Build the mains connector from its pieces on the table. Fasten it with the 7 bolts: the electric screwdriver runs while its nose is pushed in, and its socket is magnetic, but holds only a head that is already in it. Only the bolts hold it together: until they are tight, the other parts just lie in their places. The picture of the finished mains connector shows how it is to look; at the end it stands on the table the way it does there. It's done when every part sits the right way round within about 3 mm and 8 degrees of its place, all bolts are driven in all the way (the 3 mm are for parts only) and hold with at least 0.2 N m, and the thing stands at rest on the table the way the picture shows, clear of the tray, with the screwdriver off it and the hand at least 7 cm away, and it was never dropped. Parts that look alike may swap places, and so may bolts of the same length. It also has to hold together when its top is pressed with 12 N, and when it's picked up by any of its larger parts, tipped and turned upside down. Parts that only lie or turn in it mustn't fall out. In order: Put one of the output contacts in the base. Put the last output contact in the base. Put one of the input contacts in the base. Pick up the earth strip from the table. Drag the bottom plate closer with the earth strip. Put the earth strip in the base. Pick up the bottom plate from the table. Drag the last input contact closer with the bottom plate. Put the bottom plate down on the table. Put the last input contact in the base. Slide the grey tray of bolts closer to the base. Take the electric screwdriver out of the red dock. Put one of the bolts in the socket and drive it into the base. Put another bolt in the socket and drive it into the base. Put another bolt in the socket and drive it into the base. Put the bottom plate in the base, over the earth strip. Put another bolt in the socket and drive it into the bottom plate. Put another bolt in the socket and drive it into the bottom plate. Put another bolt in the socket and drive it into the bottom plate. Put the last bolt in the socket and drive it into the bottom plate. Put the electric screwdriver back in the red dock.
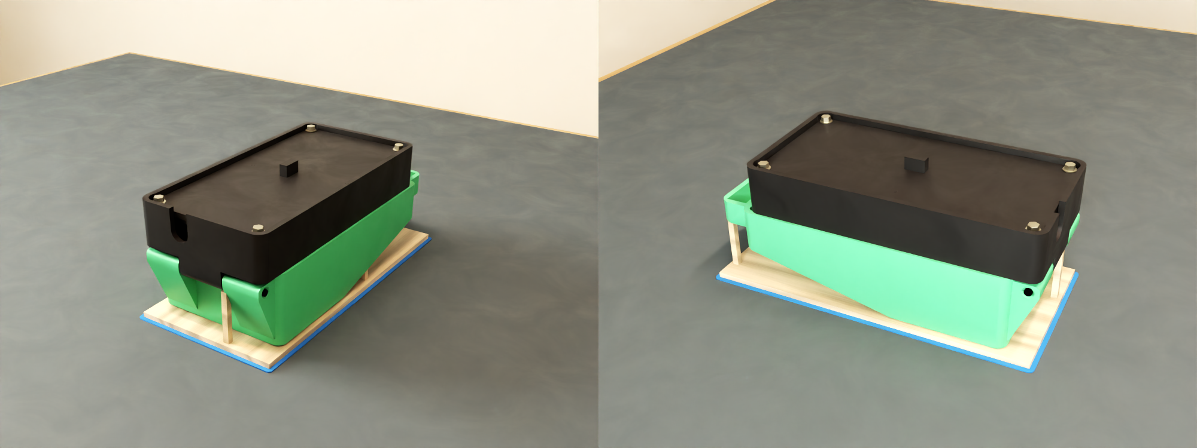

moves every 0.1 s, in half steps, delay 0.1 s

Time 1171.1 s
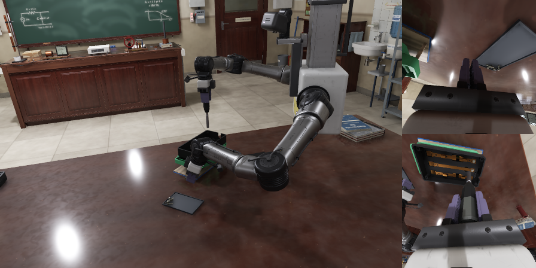C524 R497615616501600500528500596029e539586686 L475677535465592516474507404005e546630469

R512488431501472502500 L532490541515512531500
R513490429500470500500 L532490541513512532500
R513490429500470500500 L532490541512514530500
R512490431500470500500e491488443 L535490542514514529500
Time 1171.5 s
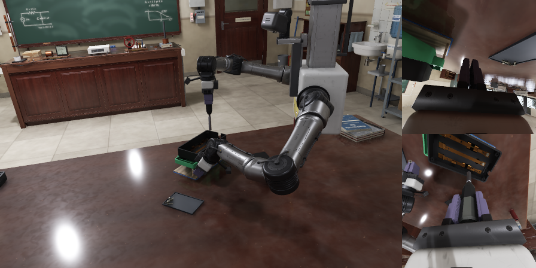C524 R500613600500600500504500600029e535584671 L483674546446578531461509408005e554631464

R512490431500470500500 L534490540515512531500
R513490429500472500500 L534490540513512532500
R515490428500472500500 L535490542513514532500
R514490430498472501500 L537488541513514532500
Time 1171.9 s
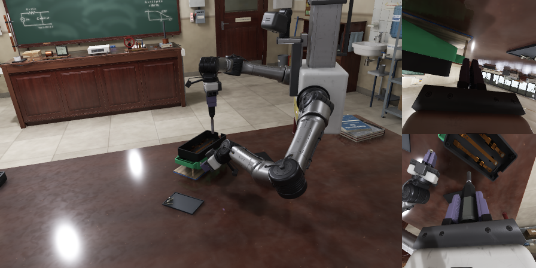C524 R503611585501600500482500598029e534582658 L491671555433561544450508414005e559635462

R513494433498472501500 L536488540515512531500
R511502441500476500500 L537488541515512531500
R508514457501482502500 L537488541513514532500
R504528475500488500500 L537488541513514532500
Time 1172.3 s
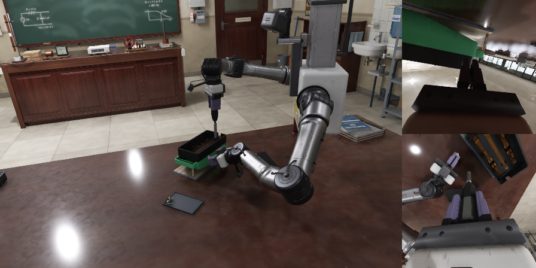C524 R505611572500600500465500594029e534582647 L499669563427540556441504419005e564642462

R501538490500494500500e496516497 L536488540514512529500
R500540500 L530490534512510525500
R499530503 L523492524508508518500
R500520500 L515496515505504513500
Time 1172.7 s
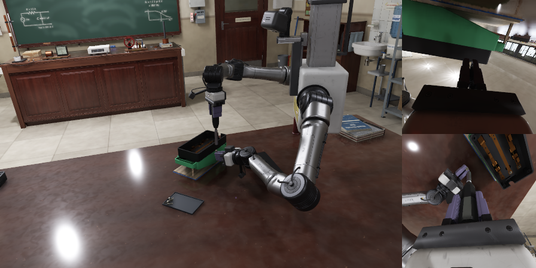C524 R505619571500600500463500593029e533585646 L506667570426523563435499424005e569649464

hold
hold
hold
hold
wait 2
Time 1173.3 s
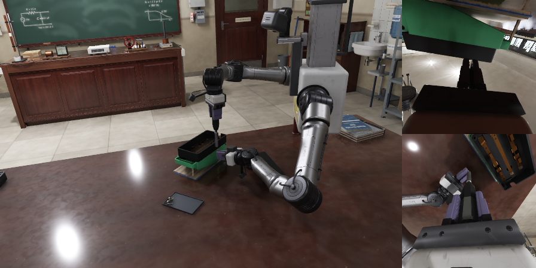C524 R505620571500600500463500593029e533587647 L507666571426519564434498425005e571652465

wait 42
L500498500500500500509
L498496501
L494492501502500499500
L492488502
L493486499503500501500
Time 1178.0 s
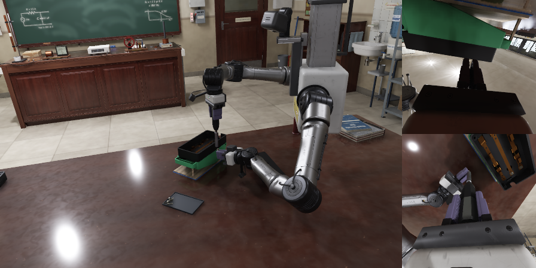C524 R505620571500600500463500593029e533587647 L506665571426518564434498425005e570651465

L496488500
L498492501
L500494500
L500492500
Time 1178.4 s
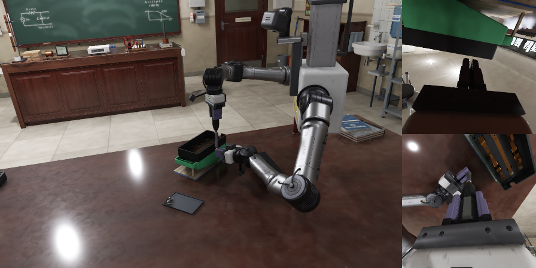C524 R505620571500600500463500593029e533587647 L505663571426518565434499425005e569650465

L499488498
L499484498
L499486498
L500488500
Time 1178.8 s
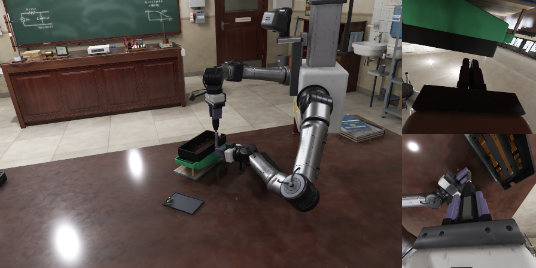C524 R505620571500600500463500593029e533586647 L505661571426518564434499425005e569649465

L500488500
L500488500
L500494500
L499496503
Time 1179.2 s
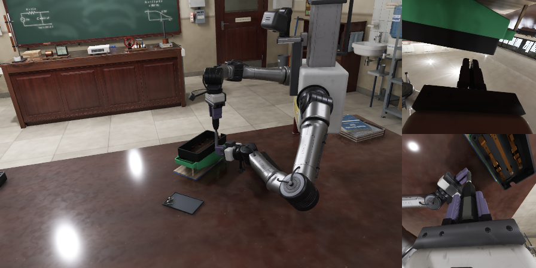C524 R505620571500600500463500593029e533586647 L505660571426518564434499425005e568648464

L499496503501500502509
L498496501
L498496501508500507500
R499508498 L497494504518500515500
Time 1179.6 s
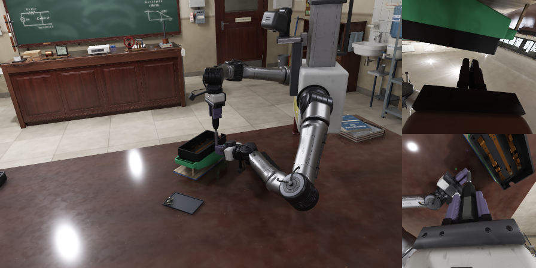C524 R505619571500600501463499593029e533586647 L505659571426517565434499425005e569650465

R502506499 L498496505522500520500
R501498502500500500500 L501500502500500500500
hold
hold
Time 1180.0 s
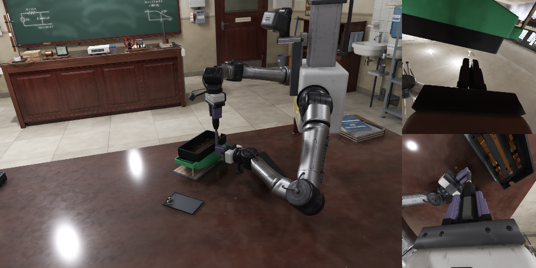C524 R506619572501600501463499593029e533586646 L506660572425507566434501425005e573654467

hold
hold
hold
R497502499
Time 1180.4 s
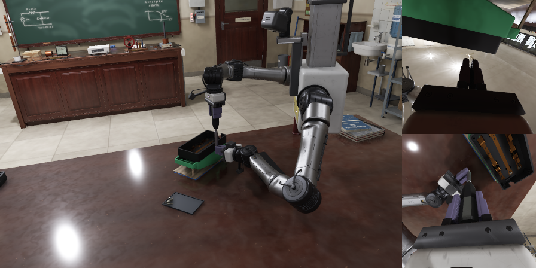C524 R506619571500600500463500593029e533586647 L505660572425511566434500425005e571652466

hold
hold
hold
hold
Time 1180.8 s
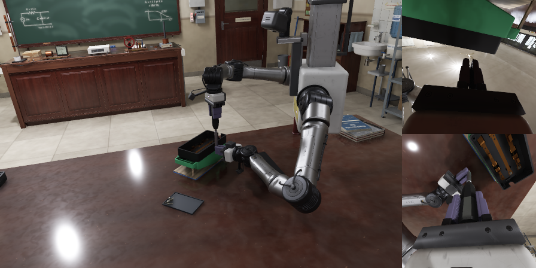C524 R505619571500600500463500593029e533586647 L505660572425511566434500425005e571652466

hold
hold
hold
hold
hold
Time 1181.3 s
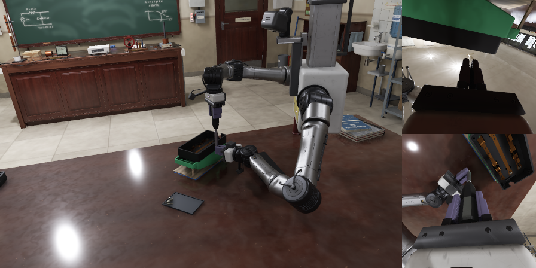C524 R505619571500600500463500593029e533586647 L505660572425511566434500425005e571652466

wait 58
L500498500500500500515
L500498500500500500511
hold
hold
L499498498
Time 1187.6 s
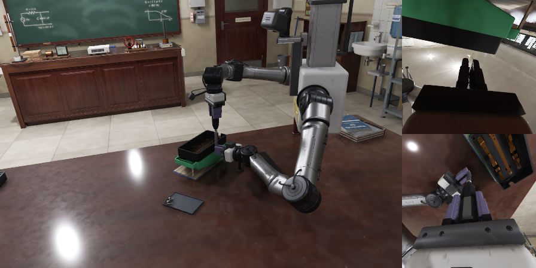C524 R505619571499600500463500593029e533586647 L505659572425511566434500425016e571652466

hold
hold
R500490500 L502502499
R500482500 L503500498
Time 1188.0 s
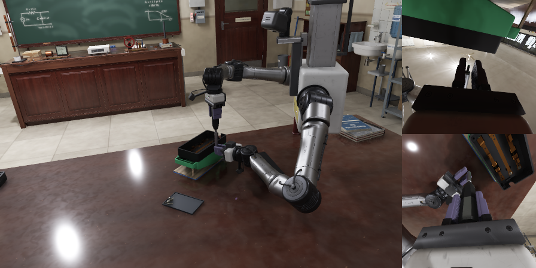C524 R505620571500600501463499593029e533586647 L505659571425511566434500425016e571652466

R500474504 L504500495
R501468513 L506500494500500500503
R503472537 L508500493
R507484562 L509498492500500500504
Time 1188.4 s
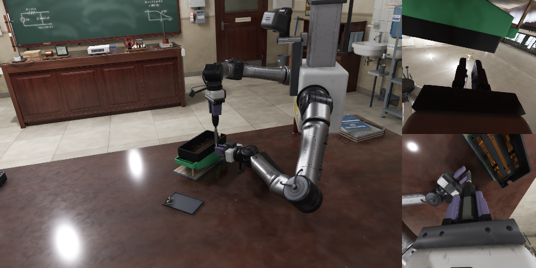C524 R505615572500600501463499593029e534584647 L506659571425511566434500425016e572651465

R509498582e504492585 L509498492
R512504594e511480597 L509498492
R510506600 L508498493
R511510602e519502599 L508498493
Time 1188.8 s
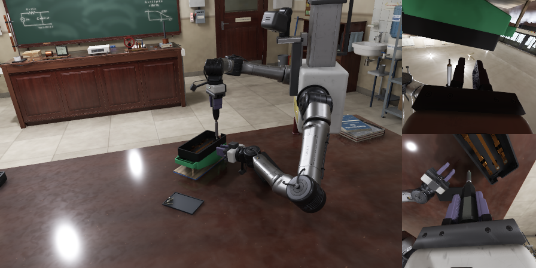C524 R507614588499600500463499593029e534582664 L508659569425511566434500425020e574650463

R510516595 L509498492
R509522586 L509498491500500500503
R507532565 L509498491
R505542541 L509498491501500502504
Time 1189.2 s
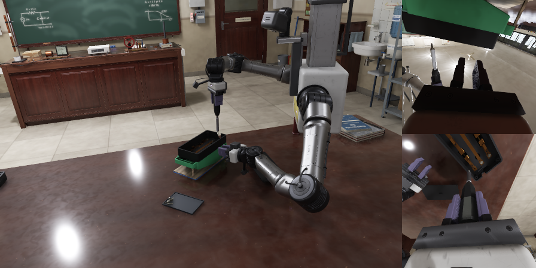C524 R509617609499600500463499593029e539584684 L510659567425511566434500425020e575648461

R501548518 L509500492
R500548504 L508500493
R500538500 L506498494
R500524500 L504498495
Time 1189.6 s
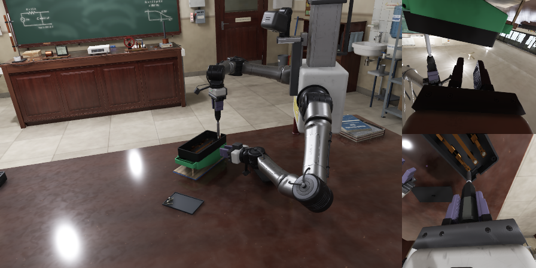C524 R510627614500600501463499593029e540590689 L512658566425510566434500425024e578647460

R498512501
hold
hold
hold
